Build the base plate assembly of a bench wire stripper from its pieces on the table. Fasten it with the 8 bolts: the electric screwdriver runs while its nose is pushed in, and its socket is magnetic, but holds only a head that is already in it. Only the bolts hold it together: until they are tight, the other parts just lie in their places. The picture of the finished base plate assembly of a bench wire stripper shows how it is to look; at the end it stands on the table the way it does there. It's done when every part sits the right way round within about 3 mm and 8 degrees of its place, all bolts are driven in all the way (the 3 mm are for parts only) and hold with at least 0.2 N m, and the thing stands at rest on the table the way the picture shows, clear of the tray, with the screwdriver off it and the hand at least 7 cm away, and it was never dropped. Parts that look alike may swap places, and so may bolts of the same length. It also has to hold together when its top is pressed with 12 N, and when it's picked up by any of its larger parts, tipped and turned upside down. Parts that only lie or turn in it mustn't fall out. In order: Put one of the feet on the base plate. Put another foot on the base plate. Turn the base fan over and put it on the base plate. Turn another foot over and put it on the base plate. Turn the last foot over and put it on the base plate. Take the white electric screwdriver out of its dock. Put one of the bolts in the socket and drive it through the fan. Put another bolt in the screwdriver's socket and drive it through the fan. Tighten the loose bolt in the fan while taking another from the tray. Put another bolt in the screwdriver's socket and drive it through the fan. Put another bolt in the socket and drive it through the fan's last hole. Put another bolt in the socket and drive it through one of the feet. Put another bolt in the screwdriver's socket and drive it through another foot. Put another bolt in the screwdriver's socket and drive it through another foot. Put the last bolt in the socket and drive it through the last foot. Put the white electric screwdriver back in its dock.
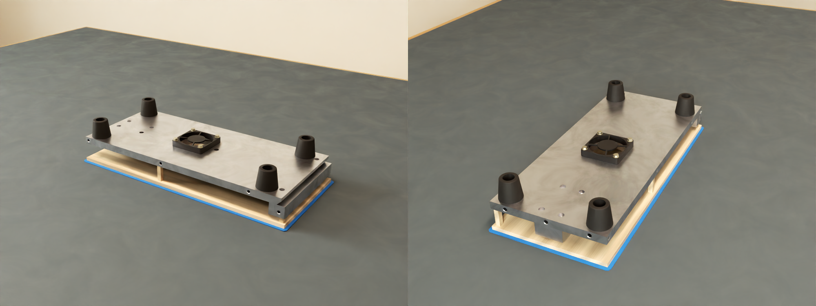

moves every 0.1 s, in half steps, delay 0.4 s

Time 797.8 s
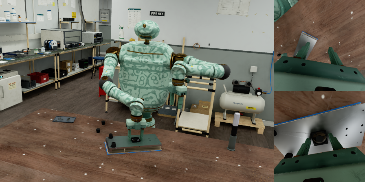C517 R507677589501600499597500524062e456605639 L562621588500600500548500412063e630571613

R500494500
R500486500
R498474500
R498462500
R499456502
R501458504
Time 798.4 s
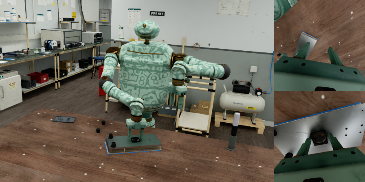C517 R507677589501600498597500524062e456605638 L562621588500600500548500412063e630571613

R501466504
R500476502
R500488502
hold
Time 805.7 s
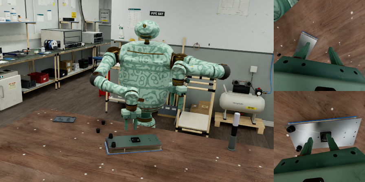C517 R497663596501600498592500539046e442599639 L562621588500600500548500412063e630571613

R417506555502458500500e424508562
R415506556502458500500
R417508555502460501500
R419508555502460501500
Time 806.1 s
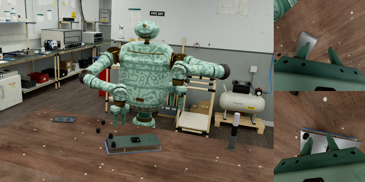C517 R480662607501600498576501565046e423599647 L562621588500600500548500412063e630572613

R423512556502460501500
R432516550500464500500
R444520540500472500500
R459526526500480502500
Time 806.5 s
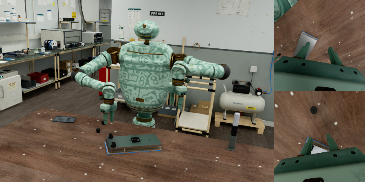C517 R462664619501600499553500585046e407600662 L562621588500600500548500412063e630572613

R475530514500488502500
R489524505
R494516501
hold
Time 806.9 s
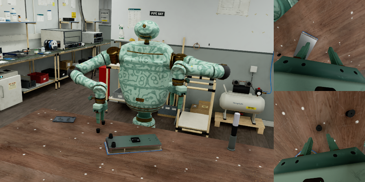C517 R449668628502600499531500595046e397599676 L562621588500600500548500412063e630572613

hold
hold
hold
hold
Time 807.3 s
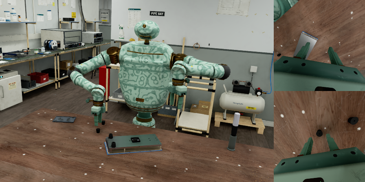C517 R446672629501600499528501596046e396601680 L562621588500600500548500412063e630572613

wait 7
R500502500
R500510502
R500520502500500500503
R502528501
R502532501500500500492
R500532502
R500528500500500500496
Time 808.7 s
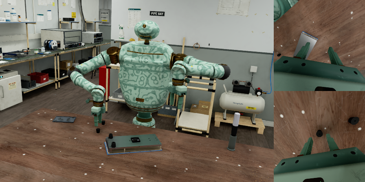C517 R446673629501600499528501596046e397601680 L562621588500600500548500412063e630572613

R500522500
R500514500
hold
R502500500
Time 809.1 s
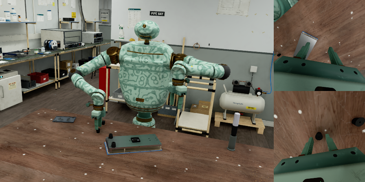C517 R446680629501600499528500596041e398605680 L562621588500600500548500412063e630572613

R502498500500500500482
hold
hold
hold
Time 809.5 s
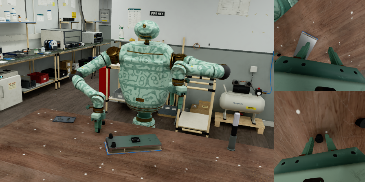C517 R446684629501600500528500596039e399606680 L562621588500600500548500412063e630572613

R500500500500500500494
hold
hold
R500498502
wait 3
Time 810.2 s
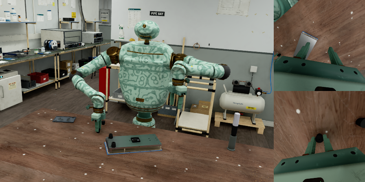C517 R446684629501600500528500596026e399606679 L562621588500600500548500412063e630572613

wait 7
L499500502500500500493
R500492500 L487502505505504503500
R500482500 L471504509509510510484
R503466497500498498500 L448508515516518523500
R507452496500496498500 L429510521523526534500
R518444489498490492500 L410512528530530546500
R530444480494484485500 L400514530534530556500
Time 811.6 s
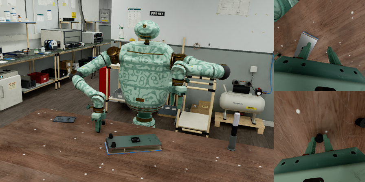C517 R446683629501600500528500596026e399606679 L561621589499600502547502412056e629572612

R547448472489478472500 L400518530534524564500
R560454467485474463500 L404518529535516568503
R564458468480474453500 L409518524534504572500
R562460468475476448500 L415516516534494572494
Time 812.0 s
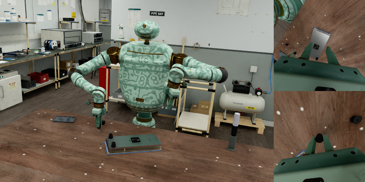C517 R448674628504600498525501597026e397602679 L546623593478596519528525407047e625577609

R556462470473478447500 L427520505533482570500
R554462468471478447500 L439524496533472568500
R554460468467480448500 L450528489529464561500e485608567
R555458470465482449500 L457528486527462551500e474614580
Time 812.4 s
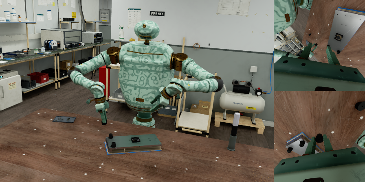C517 R460664621529595491508507599026e397602680 L526627599442568546497554416050e620592610

R550456469463484449500 L463524491521468536500e467596574
R548456468463486449500 L467520498513478521500e468570555
R547454466461488450500 L473510500507488511500
R546454468461490450500 L482504502e481524517
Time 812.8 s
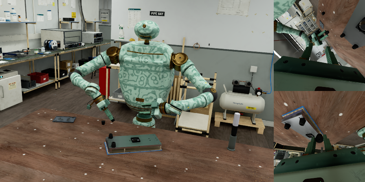C517 R472655615564574481498527596026e397606685 L512632599413521544480567428044e617613619

R548454470462494454500 L490498502500498500500
R551458473465496457500
R548468478473498465500
R541480482482500478500
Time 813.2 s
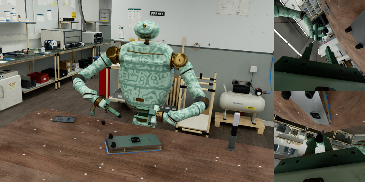C517 R482646608588540474501552586026e403617687 L505636598405500530479571433044e611628630

R530488487491500488500
R521494493497500495500
hold
hold
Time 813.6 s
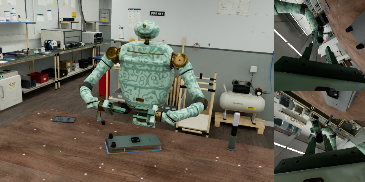C517 R492637602596506472516569571026e417630686 L504636598404500529480571432044e609629631

hold
hold
hold
hold
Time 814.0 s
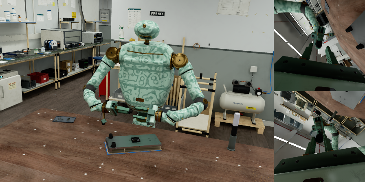C517 R497636600596499472521571568026e422632684 L504636598404500529480571432044e609629631

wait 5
L494500501500498502500
L486500503500498502497
L477498508500498502507
L473494509
L477494506500500502497
L483496504
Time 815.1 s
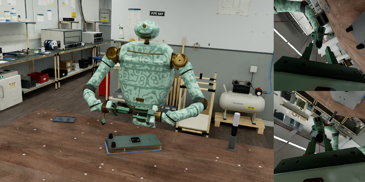C517 R496636600596499472520571568026e421632684 L503636598404499528480571433043e609630631

L490500502
L496500501500498500507
hold
L500498502500500500490
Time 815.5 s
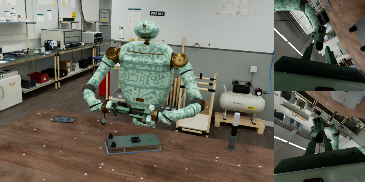C517 R496636600596499472520571568026e421632684 L498636599404498528479571433041e606631631

L500498502500500500480
hold
hold
hold
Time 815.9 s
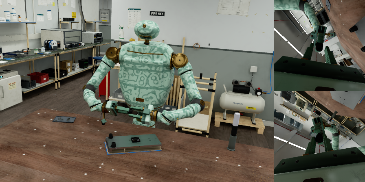C517 R496636600596499472520571568026e421632684 L497636599404498527479571432036e605632631

L500500500500500500494
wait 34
R502498500498500500515
hold
R500500502500500500500
hold
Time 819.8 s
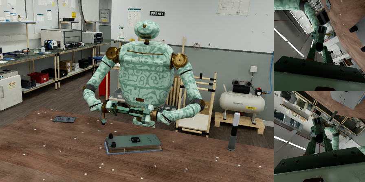C517 R496636600596499472520571568026e421632684 L497636599404498527479571433023e605632631

hold
hold
hold
hold
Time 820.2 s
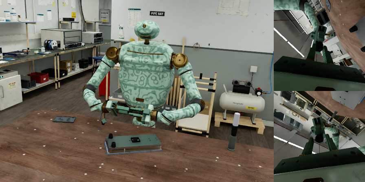C517 R497636600596499472520571568041e422632684 L497636599404498527479571433023e605632631

R498498500 L502498501
R492498502 L506500499
R483500506 L514502497500500498500
R468502514500500502500 L523504494501500494500
R456502521501500506503 L533506492503500485500
R449510535505498513500 L536512489506498472500
R445520546511496522504 L538516487508498457500
R445528563517494535500 L542520486510496446500
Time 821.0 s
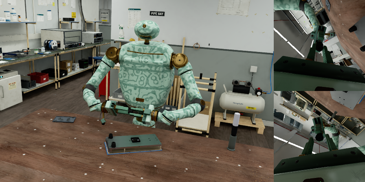C517 R495636601596499472520571568041e421632685 L498636599404499527480571432023e606631631

R446534573519492543500 L548524484510492438500
R449538578522492546500e430426533 L550528484509490436500
R450542580524492548500 L552532483509488436500
R446546581524490550500 L552534483507484437500
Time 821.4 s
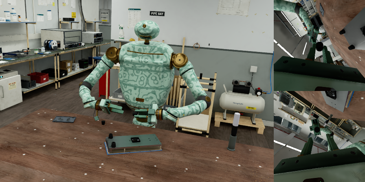C517 R484638607596510473513569571046e412628692 L506638596405517526495576435023e614624627

R444548584524490550500 L552532483505480435500
R444546584524490550500 L551532481503478436500
R444546582524490550500 L551532481501476438500
R441548580524490550500 L553532481498476439500
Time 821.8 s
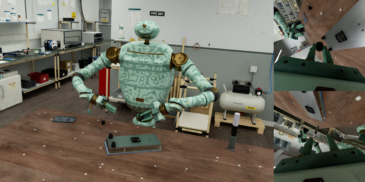C517 R473646623588544482488558581046e397613700 L516645593420556523535574442023e621608618

R441548578524490548500 L555530480496474439500
R448548572523490542500 L552532483493474444500
R455548560519492537500 L546536487492476449500
R467548543513494528500 L535542490494482460500
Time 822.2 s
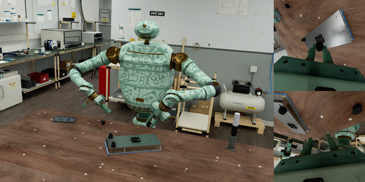C517 R461656641567574497466534587046e391602705 L527652589450586514572550452023e620598612

R478542528509496518500 L523544492496488474500
R489530515 L510546498497494486500
R496518507 L500542502
L499532504
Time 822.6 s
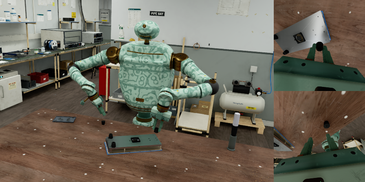C517 R450666656542590514454508588046e390599707 L538659585487599503593513467023e613594606

R500502502 L500518502
L500508502
hold
hold
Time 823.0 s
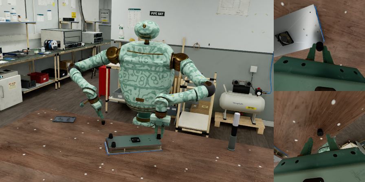C517 R447673660534592518452501588046e390600707 L541668584500600500596500472023e608598605

hold
hold
hold
hold
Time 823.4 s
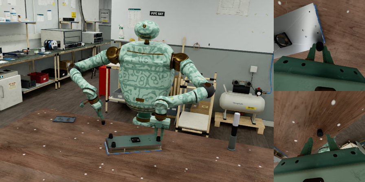C517 R447674660534592518452501588046e390600707 L541671584499600500596501472023e608599605

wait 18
R502504501 L500502500
R505512505 L500506500
R510520506500500500503 L502512500
R510526506 L502516500
R510530506500500500495 L502516500
R510528506 L500510500
R508522506500500500493 L500506500
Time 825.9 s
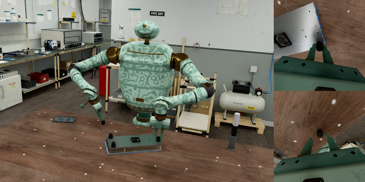C517 R448675660534592518452501588046e391601707 L541672584499600500596501472023e608599605

R507516504
R505508503 L500502500
hold
R500500502
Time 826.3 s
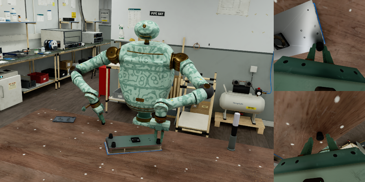C517 R450681661534592518452501588039e392605707 L541675584499600500596501472023e608601606

R500500500500500500482 L500500500500500500515
hold
hold
hold
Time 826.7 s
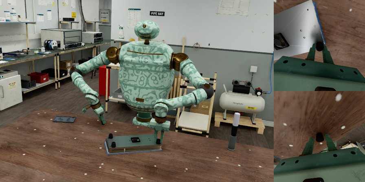C517 R450683662534592518452501588039e393606707 L541675584499600500596501472023e608601606

R500500502500500500493
R500500502500500500504
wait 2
L500498500
L500490500
R500498500 L498478500
L500462500
L502452500
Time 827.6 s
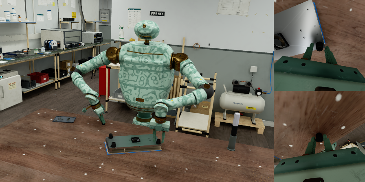C517 R450683662534592518452501588026e393606707 L541675584499600500596501472038e607601606

L502456500
L502468501
L500484500
L500494500
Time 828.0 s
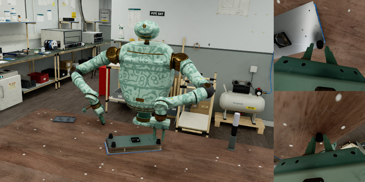C517 R450683662534592518452501588026e393606707 L541671584499600500596501472038e608599605

hold
hold
hold
hold
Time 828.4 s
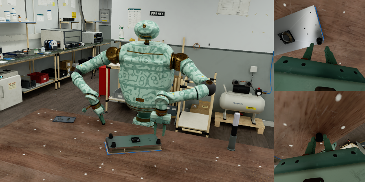C517 R450683662534592518452501588026e393606707 L541664583499600500596501472038e609595604

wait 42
R500498502 L499498502500502502504
R500490502 L495496503501506506500
R500480502 L491490504501512514500
R501466498500504502500 L483482508504524524500
R506454492502512501500 L476476512504534534500
R514448482506526501500 L470470511504540540500
